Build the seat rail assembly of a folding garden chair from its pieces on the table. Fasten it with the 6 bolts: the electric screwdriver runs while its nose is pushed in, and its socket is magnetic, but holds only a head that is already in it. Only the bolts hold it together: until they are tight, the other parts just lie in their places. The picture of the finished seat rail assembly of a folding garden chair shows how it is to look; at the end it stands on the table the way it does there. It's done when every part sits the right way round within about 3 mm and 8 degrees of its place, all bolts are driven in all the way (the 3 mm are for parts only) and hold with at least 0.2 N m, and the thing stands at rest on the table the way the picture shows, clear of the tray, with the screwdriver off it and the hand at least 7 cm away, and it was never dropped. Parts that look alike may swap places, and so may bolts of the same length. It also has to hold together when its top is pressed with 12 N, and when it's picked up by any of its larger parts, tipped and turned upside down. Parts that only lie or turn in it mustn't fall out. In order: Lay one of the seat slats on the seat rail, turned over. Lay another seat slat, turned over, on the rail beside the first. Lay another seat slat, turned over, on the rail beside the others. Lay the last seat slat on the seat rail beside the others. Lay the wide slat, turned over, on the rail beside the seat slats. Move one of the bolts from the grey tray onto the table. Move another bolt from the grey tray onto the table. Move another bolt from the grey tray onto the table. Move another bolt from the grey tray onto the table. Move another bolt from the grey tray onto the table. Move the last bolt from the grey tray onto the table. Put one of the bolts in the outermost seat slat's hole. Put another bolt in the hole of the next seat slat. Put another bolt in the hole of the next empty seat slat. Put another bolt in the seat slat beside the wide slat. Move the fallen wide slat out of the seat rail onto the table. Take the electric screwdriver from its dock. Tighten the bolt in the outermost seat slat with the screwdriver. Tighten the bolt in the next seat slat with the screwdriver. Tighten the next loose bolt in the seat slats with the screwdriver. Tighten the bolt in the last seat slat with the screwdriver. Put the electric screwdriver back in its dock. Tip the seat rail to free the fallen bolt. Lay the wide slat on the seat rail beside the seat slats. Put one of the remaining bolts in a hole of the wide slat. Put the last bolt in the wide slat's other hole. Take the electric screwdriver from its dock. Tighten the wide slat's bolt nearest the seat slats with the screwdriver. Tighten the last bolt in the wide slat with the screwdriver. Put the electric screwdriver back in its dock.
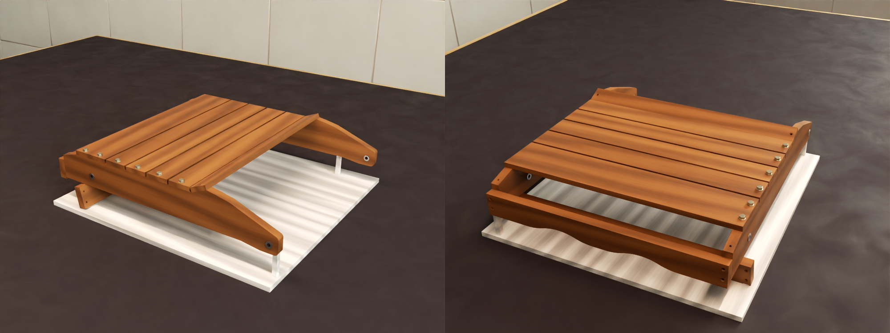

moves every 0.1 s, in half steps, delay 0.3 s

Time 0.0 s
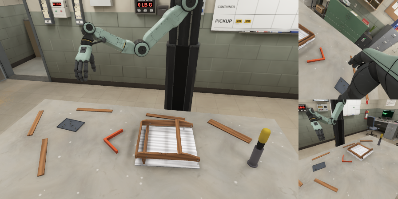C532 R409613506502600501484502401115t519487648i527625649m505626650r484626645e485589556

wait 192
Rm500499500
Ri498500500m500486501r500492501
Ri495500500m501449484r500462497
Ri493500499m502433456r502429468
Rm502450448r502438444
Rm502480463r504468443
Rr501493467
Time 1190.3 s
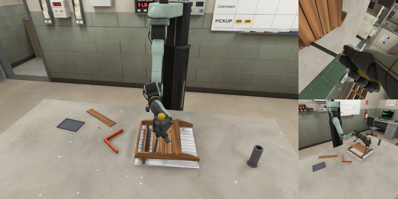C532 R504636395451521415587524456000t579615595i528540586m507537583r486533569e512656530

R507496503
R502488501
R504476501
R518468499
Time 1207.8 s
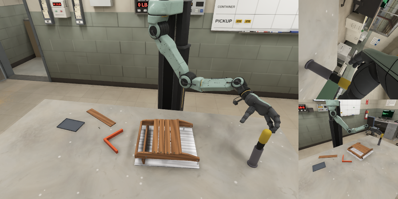C532 R632647425456533416589508456115t520487647i527626649m505625649r484626645e568642541

R500434500e498428503
R499430502e496418505
R499430502e493408505
R500428500e491398508
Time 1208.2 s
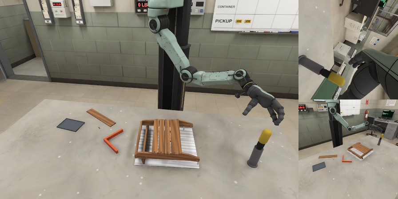C532 R632635425456533416589508456115t520487647i527626649m505625649r484626645e568632541

R499430502e488390508
R499432502e484384513
R499434502e483380515
R497440500e479378517
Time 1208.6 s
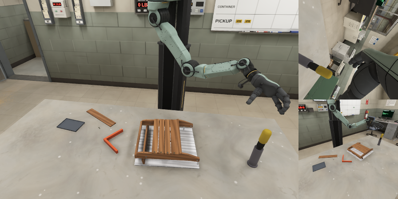C532 R632619425455533417589509456115t520487647i527626649m505625649r484626645e570620539

R496448502e478378518
R498454503e477382520
R498462503e475386521
R499472502e475396521
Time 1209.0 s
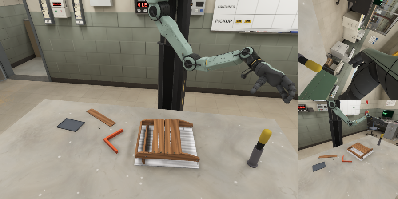C532 R633603424455533417589509455115t520487647i527626649m505625649r484626645e571609539

R499482502e477408520
R496492502e478424518
R496498502e480440515
Re486454512
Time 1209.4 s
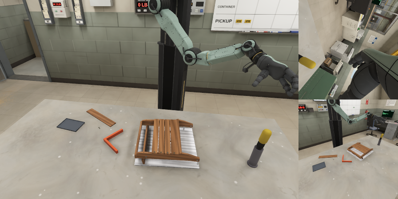C532 R633595425455533417589509455115t520487647i527626649m505625649r484626645e571599539

Re490470510
hold
hold
hold
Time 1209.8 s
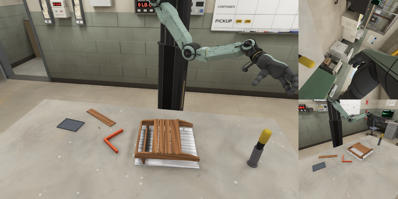C532 R632595425456533417589508456115t520487647i527626649m505625649r484626645e569592540

R497498500t500502500i500494501m500497500r500497500
R483504502501498498500t500505501i500491501m500493500r500494500
R465514505505498497500t500508501i500489501m500490501r500491500
R437526508511496496500t500510500i500490500m500490500r500490500
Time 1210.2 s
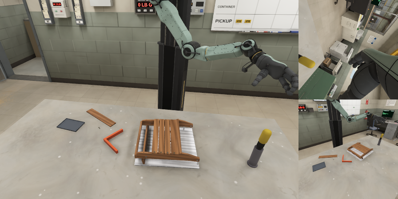C532 R632595425456533416589508456115t520487648i527625649m505625649r484626645e568590541

R414532508515494494500t500510500i500490500m500490500r500489500
R403538509515494494500t500510500i500490500m500490500r500489500
R403540509515496494500t500510500i500490500m500489500r500490500
R404540508515496494500t500511500i500489500m500489500r500490500
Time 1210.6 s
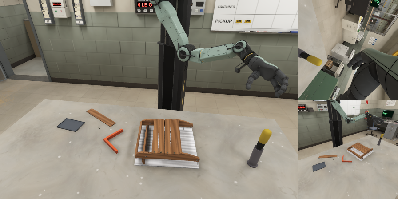C532 R625599426458537417591508458099t520496649i527613650m505615650r484616645e562595543

R404540508516496493500t500511500i500489500m500489500r500490500
R403542509516494493500t500511500i500489500m500489500r500489500
R403542509517494495500t500511500i500489500m500489500r500489500
R401542508517496495500t500510500i500489500m500489500r500489500
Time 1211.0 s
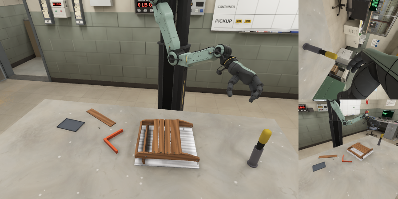C532 R601609428465550421593508464069t520511649i527597650m505600650r484601645e547604548

R403542507516496493500t500509500i500489500m500490500r500489500
R404542508516496493500t500509500i500495500m500490500r500489500
R406542509517496495500t500510500i500495500m500495500r500496500
R406542509517494495500t500509500m500495500r500496500
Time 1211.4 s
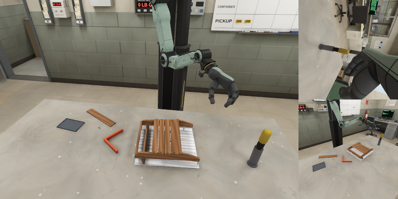C532 R580619431472561426595507470041t520524649i527583650m505585650r484587645e534609553

R404540508516494493500t500506498i500493498m500497499r500497500
R404542508518496494500t501517495i500488497m500492498
R406542509517496495500t502526491i500484495m500491497
R407542508517494495500t502520493i500489496
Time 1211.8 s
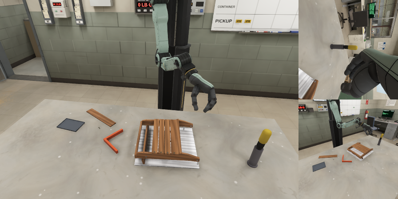C532 R559629433479571433597505476023t520535649i527576650m506577650r484579645e525611556

R405542506517494495500t499487505i500510503m500505502
R405542506516496493500
R406544509518496494500
R403542509517496495500
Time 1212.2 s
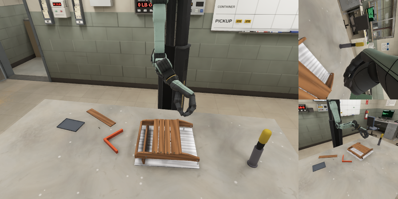C532 R541637435485579440598503480000t521553643i527565647m506568647r484576645e518611556

R404542508517494495500
R406542509517494495500
R406542509517496495500
R406542509518496494500
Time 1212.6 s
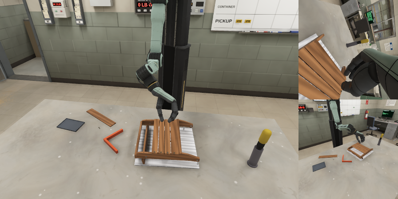C532 R517649438493587451599500485019t520537649i527575650m505575650r484576645e510609551

R408542509517494495500
R417538508514494496500
R431530506514496496500
R452520503510498497500
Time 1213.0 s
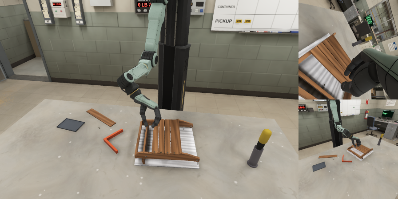C532 R497658440500592462599496490019t520537649i527575650m505575650r484576645e500605543

R473510502
R488504503502500501500
hold
hold
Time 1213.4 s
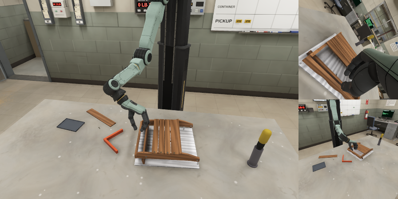C532 R484665442504595469599493492019t520537649i527575650m505575650r484576645e490597534

hold
hold
hold
hold
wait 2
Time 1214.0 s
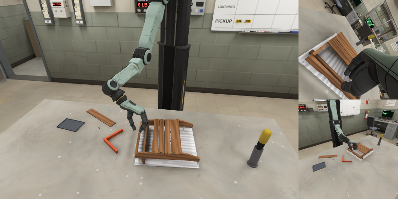C532 R483665442504595470600494492019t520537649i527575650m505575650r484576645e489596533

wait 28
R500502500
R501508498
R500516497502500501500
R500524497
R498528499
R500522500
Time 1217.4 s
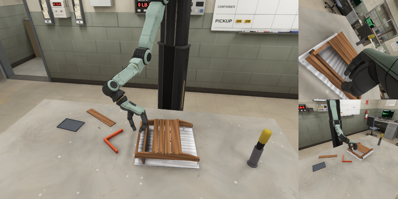C532 R483666442504595470600494492019t520537649i527575650m505575650r484576645e489596533

R500514500
hold
R500502500
hold
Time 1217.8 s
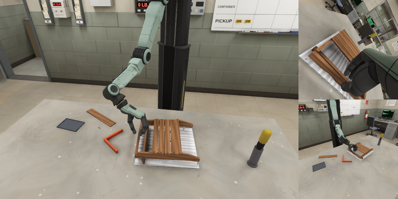C532 R483672442503595470600494492019t520537649i527575650m505575650r484576645e488594531

hold
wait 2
R500502500
R500504500
R500506500
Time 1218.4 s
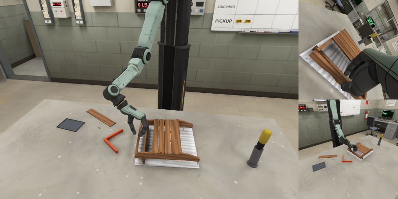C532 R483672441503595470600494492019t520537649i527575650m505575650r484576645e488594530

R500506500
R501506498
R501508498
R502510501
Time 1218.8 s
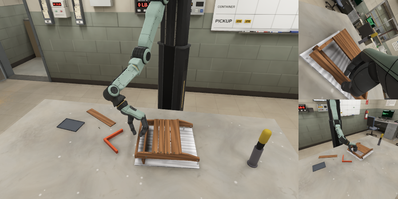C532 R483673442503595470600494492019t520537649i527575650m505575650r484576645e488594530

R502510501
R500510500
R500510500
R500510500
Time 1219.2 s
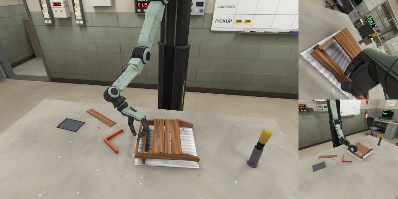C532 R483675441503595470600494492019t520537649i527575650m505575650r484576645e487593529

R502510501
R500510500
R500510500
R500510500
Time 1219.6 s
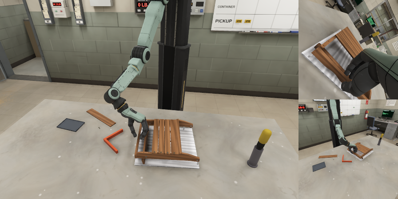C532 R483677441503595470600494492019t520537649i527575650m505575650r484576645e487592528

R500510500
R500510500
R500510500
R500510500
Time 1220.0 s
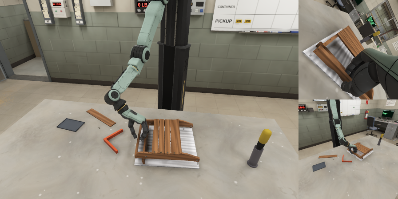C532 R483680441503595470600494492019t520537649i527575650m505575650r484576645e486591527

R500508500
R502506501
R502504501
R500506500
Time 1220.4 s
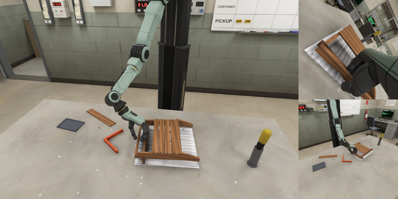C532 R483682441503595470600494492019t520537649i527575650m505575650r484576645e485589525

R500504500
hold
R500500500
hold
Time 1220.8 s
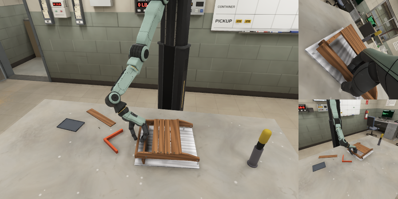C532 R484683442503595470600494492019t520537649i527575650m505575650r484576645e485587524

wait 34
Rt500505500i500497500m500497500r500497500
Rt500506500i500495500m500495500r500496500
Rt500506500i500495500m500495500r500495500
Rt500506500i500495500m500495500r500495500
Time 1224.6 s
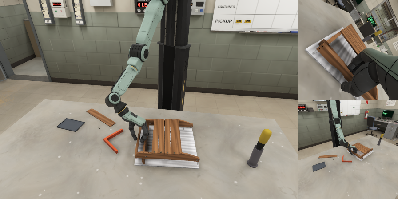C532 R484684441503595470600494492019t520537649i527575650m505575650r484576645e485587524

Rt500505500i500495500m500495500r500495500
Rt500501500i500495500m500500499r500498500
Rt500503499i500498500m500499499
Rt501515495i500494497m500495498r500498499
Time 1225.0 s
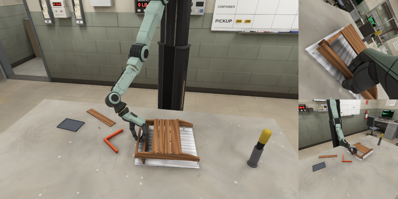C532 R484684441503595470600494492008t520543649i527570650m505570650r484571645e485587524

Rt503528489i500487494m500491497r501496499
Rt504536484i499482492m500489496r501495498
Rt504534484m501489495
Rr500494498
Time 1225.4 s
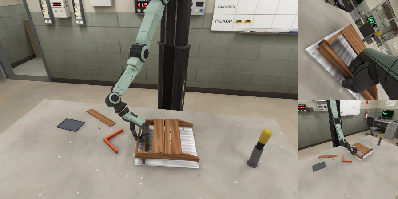C532 R484684441503595470600494492004t520544649i527567650m505569650r484570646e485587524

Rr500495498
Rt504533485
hold
hold
hold
